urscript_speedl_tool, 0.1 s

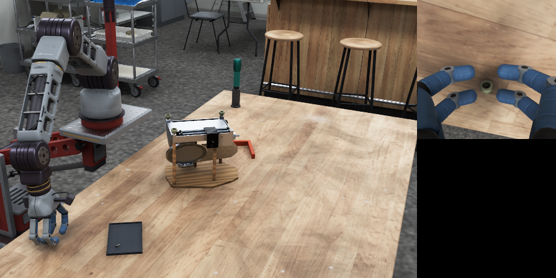R -407 806 1143, 14 99 -2, -14 0 -99, 26, tips 18 -21 130, 18 21 130, -18 21 130, -18 -21 130. Base. Camera 825, 1 40 92, 100 -2 0

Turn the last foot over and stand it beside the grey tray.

speedl(in_tool([0.008, -0.002, 0.038, 0.06, -0.01, -0.09]), a=5)
rq_move(212)
set_thumb([0.000, 0.000, 0.000])
set_index([0.000, 0.000, 0.000])
set_middle([0.000, 0.000, 0.000])
set_ring([0.000, 0.000, 0.000])
set_base([0.000, 0.000, 0.00])
